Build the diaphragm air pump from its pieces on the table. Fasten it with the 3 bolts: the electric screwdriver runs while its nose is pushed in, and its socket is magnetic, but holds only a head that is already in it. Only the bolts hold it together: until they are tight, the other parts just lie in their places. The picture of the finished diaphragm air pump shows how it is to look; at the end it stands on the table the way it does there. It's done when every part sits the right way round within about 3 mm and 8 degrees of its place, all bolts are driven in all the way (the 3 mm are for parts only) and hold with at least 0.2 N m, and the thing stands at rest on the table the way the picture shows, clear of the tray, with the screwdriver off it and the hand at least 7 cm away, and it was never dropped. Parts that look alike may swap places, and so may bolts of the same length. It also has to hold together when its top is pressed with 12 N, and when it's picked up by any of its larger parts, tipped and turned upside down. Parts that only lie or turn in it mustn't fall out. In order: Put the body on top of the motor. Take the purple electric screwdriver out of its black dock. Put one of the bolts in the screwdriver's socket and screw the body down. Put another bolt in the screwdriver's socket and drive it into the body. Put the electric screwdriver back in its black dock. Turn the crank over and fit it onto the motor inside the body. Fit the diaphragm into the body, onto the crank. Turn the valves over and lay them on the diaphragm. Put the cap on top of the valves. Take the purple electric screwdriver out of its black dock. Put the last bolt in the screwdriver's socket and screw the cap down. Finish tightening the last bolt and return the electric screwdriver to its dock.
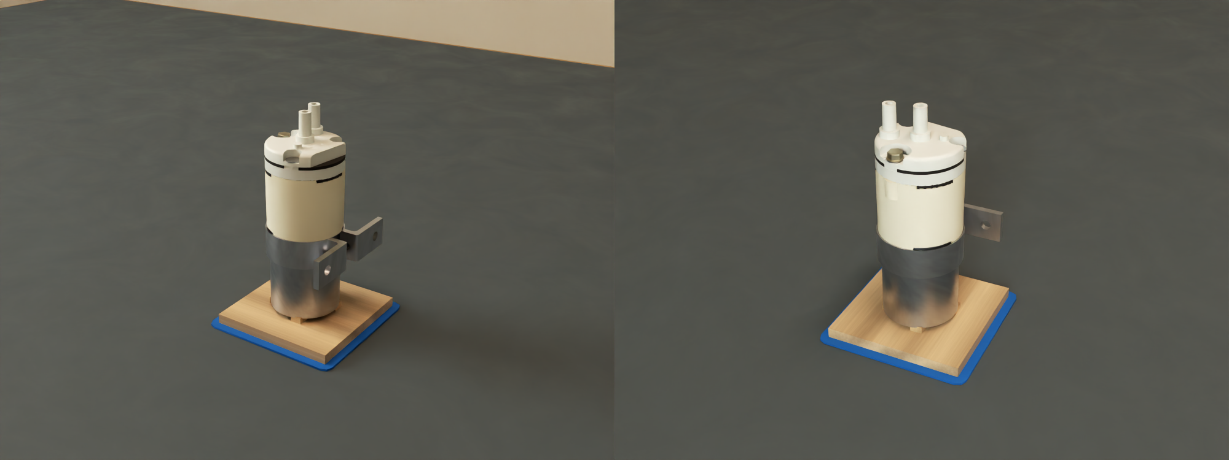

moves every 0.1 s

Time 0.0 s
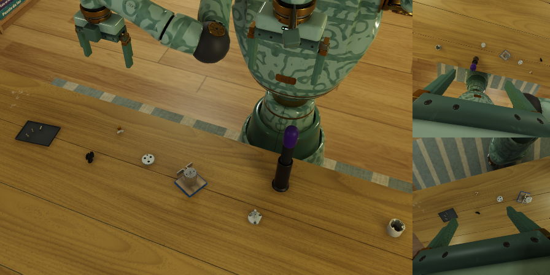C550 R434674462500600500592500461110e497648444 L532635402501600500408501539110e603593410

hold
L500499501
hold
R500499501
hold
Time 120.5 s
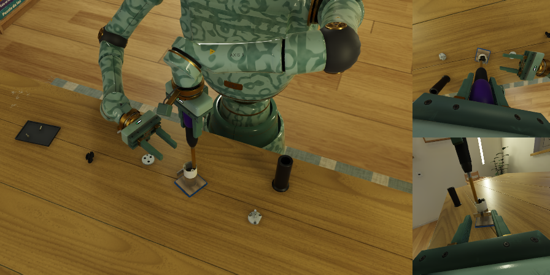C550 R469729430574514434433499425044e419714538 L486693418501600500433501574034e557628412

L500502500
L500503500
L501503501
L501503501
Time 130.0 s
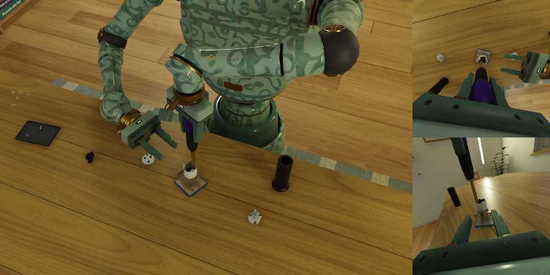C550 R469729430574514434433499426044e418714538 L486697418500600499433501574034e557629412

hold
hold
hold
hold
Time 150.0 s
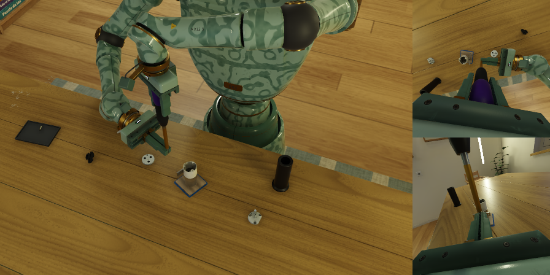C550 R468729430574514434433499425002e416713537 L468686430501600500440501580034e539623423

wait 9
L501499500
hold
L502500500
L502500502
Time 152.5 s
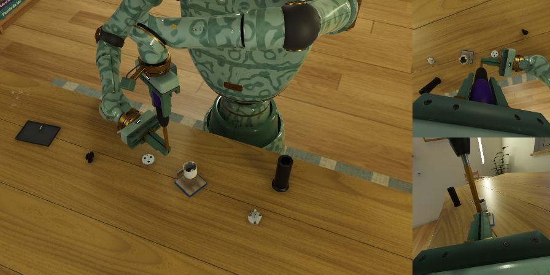C550 R468729430574514434433499425002e416713537 L468687430501600499440501580034e539623422

hold
L500500500
L501499500501514501500
L501499500501536500500
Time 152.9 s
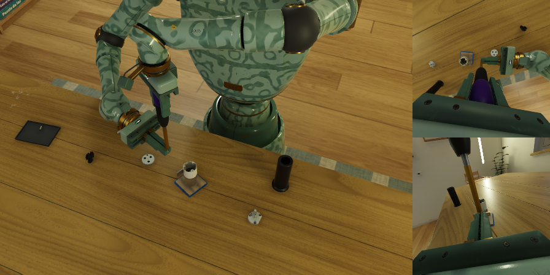C550 R468729430574514434433499425002e416713537 L468687430501600499453501588034e539624422

L500499501500547500500
L500500500501546500500
L500500500501520500500
L501499501500480500500
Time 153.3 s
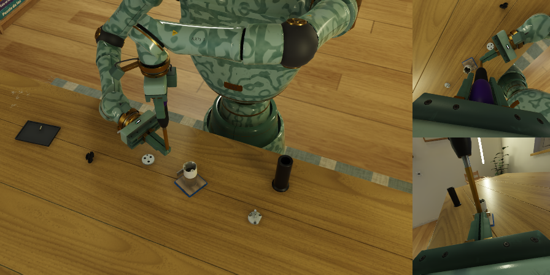C550 R468729430574514434433499425001e416713537 L468687430501600500493500600034e539631419

L501498502499454500500
L500498501500447500500
L500499500500446500500
L500500501500446500500
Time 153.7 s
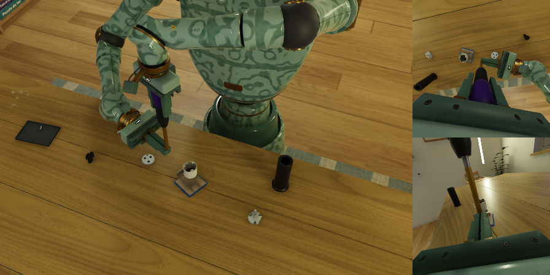C550 R468729430574514434433499425001e417713537 L468687430501600500424501565034e539622423

L501500501499454500500
L501500501500465500500
L501500500500492500500
L500500501500526500500
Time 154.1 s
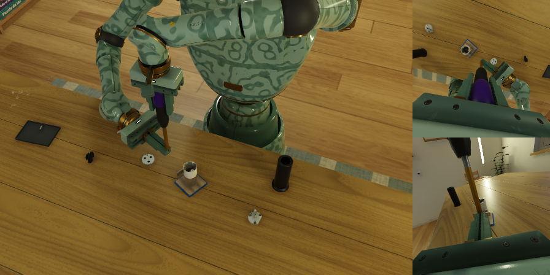C550 R468729430574514434433499425001e416713537 L468688430501600500408501540034e538618426

L500500501500534500500
L501499500501519500500
L501499500
hold
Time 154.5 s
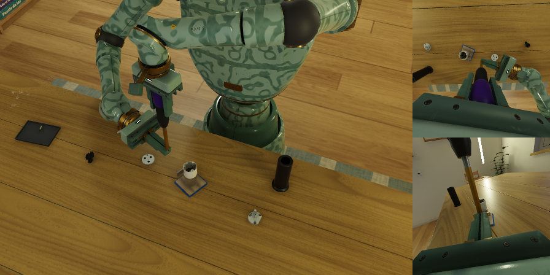C550 R468729430574514434433499425001e416713537 L468687430501600500421501562034e539621423

hold
L500500501500500500500e501509495
L500499501
hold
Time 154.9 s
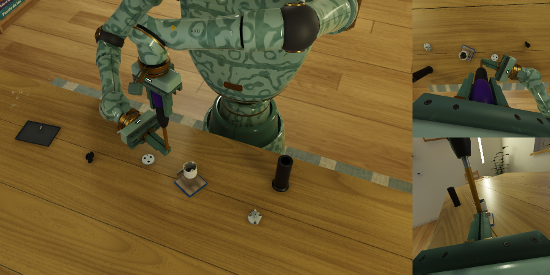C550 R468729430574514434433499425001e416713537 L468688430501600500421501562034e539623422

L500497501
hold
L501497501
hold
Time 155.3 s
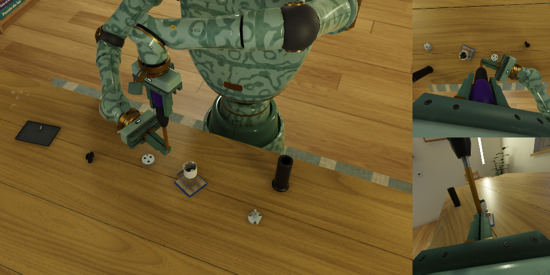C550 R468728430574514434433499425002e417713537 L468687430501600500421501562034e539623422

hold
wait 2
R500500501500500500500
R500501501500500500540
R501501500500500500540
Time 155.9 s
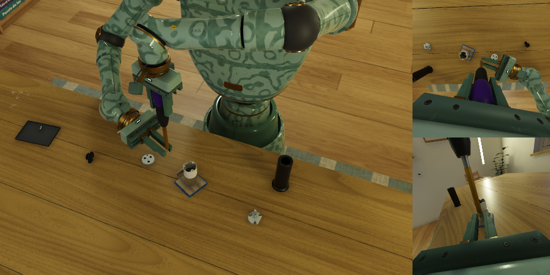C550 R468729430574514434433499425029e417713538 L468687430501600500421501562034e539623422

R501500500500500500530
hold
hold
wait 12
L500497500
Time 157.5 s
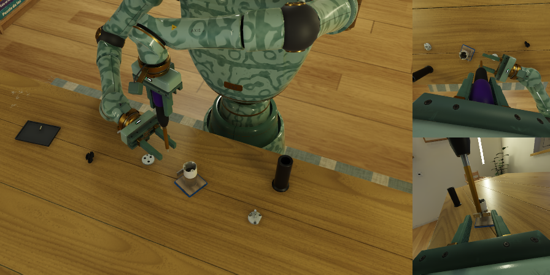C550 R468729430574514434433499425044e417713537 L468687430501600500421501562034e539623422

L501495499
L503493497
L507491494
L511489491
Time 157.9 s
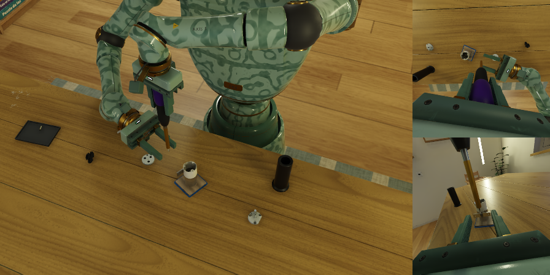C550 R468729430574514434433499425044e417713537 L469685429501600500421501562034e540622422

L514489486
L517491482
L519496480
L518501482
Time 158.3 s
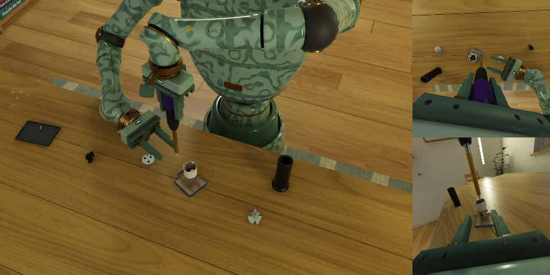C550 R468729430574514434433499425044e417713537 L476682421501600500421501562034e548621419

L515504485
L511504490499500500500
L507503493
L503502496
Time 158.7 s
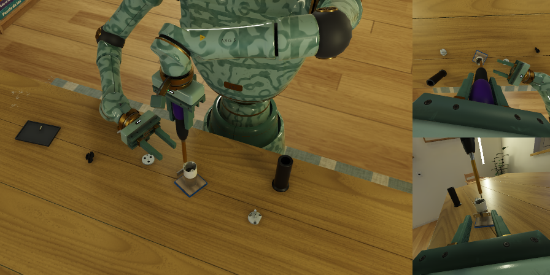C550 R468729430574514434433499425044e417713537 L481684416501600499421501562034e553622416

L501501499
hold
hold
L501498500
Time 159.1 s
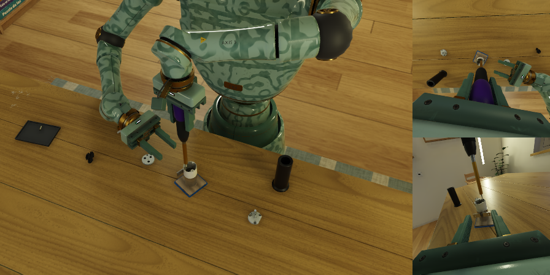C550 R468729430574514434433499425044e417713537 L481685416501600499421501562034e553623416

hold
hold
hold
hold
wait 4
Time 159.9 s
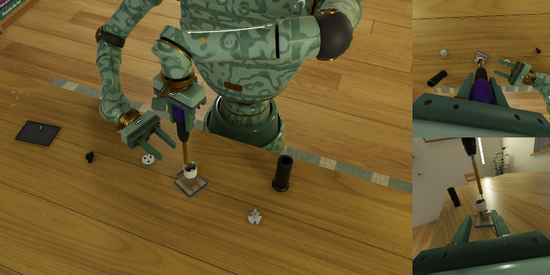C550 R468729430574514434433499425044e417713537 L481685416501600499421501562034e553623416

hold
hold
hold
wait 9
L500500501
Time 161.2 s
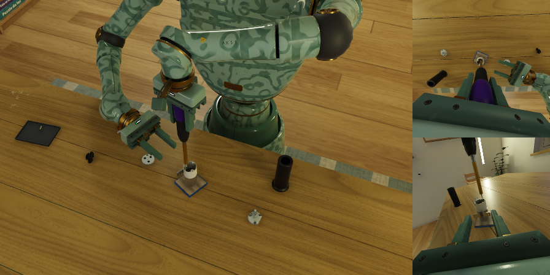C550 R468729430574514434433499425044e417713537 L481685416501600499421501562034e553623416

L501502501
L501505501
L501509501500500501500
L500511502
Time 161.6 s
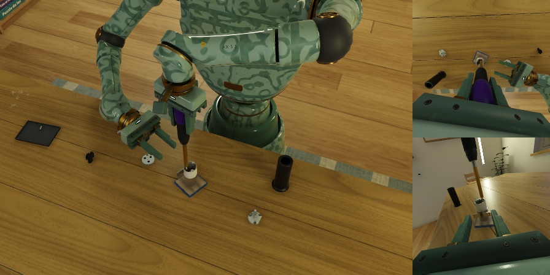C550 R468729430574514434433499425044e417713537 L481688416500600499421500562034e553624415

L500510501
L500508501
L500506501
L500504500
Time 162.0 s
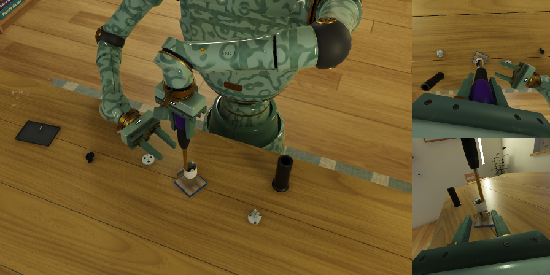C550 R468729430574514434433499425044e417713537 L481692416500600499421500562034e553627414

L500502500
L500502501
L500502501
L500501501
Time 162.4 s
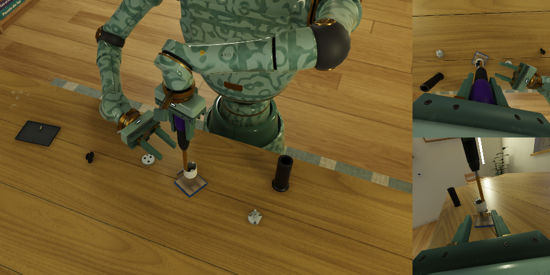C550 R468729430574514434433499425044e417713537 L481693416500600499421501562034e553627414

L501502500
hold
hold
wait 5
L501500500
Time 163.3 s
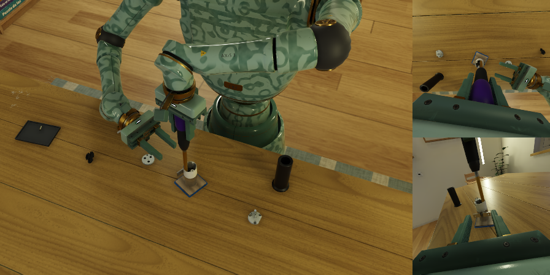C550 R468729430574514434433499425044e417713537 L481693416500600499421500562034e553628414

L502500500
L503500501
L502499502
L500497502
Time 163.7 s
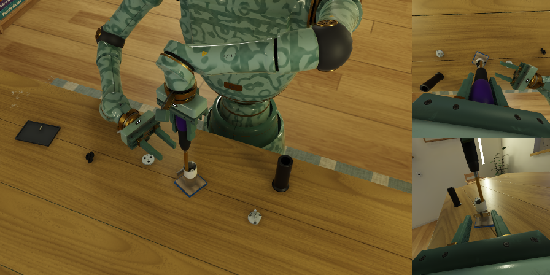C550 R468729430574514434433499425044e417713537 L482693416500600499421500562034e554628413

L498498502
L498500500
L499500499
L500499499501500500500
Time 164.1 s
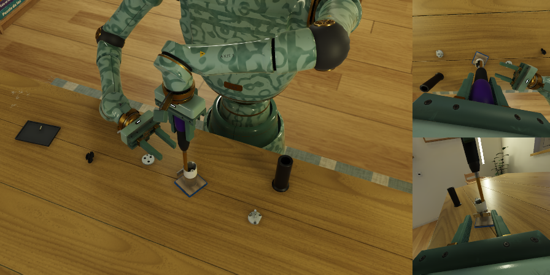C550 R468729430574514434433499425044e417713537 L481694416500600500421501562034e552628414

L501499499
L502499500
L503499501
L502499502
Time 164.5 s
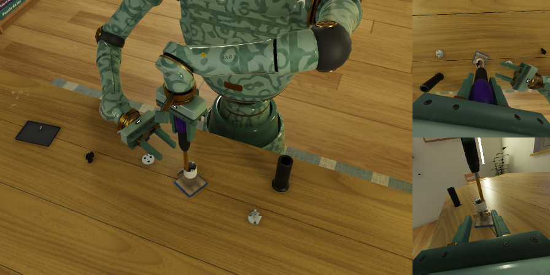C550 R468729430574514434433499425044e417713537 L482694416500600500421500562034e553628413

hold
L499500502
hold
hold
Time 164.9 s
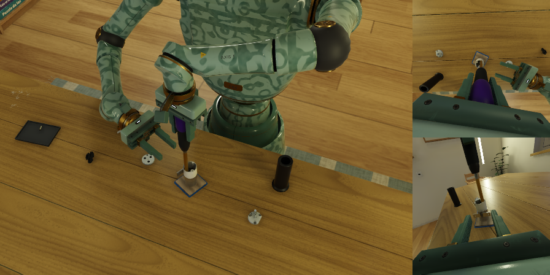C550 R468729430574514434433499425044e417713537 L481694416500600499421501562034e553628414

L500499500
hold
hold
L501499501
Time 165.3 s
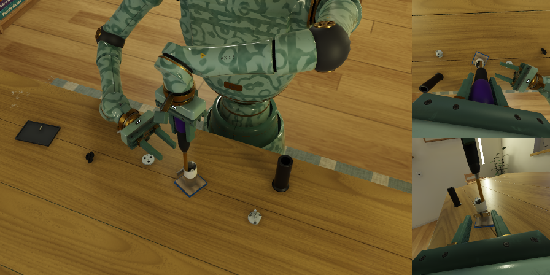C550 R468729430574514434433499425044e417713537 L481694416500600500421500562034e553628414

hold
hold
hold
hold
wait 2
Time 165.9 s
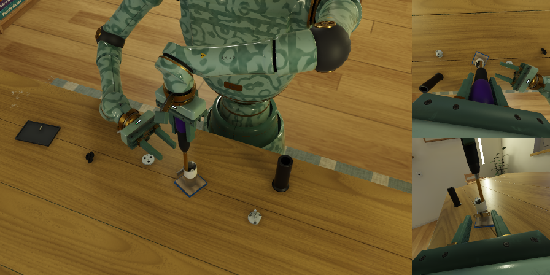C550 R468729430574514434433499425044e417713537 L481694416500600500421500562034e553628413

L501500501
L500502501
L500503501
L501504501
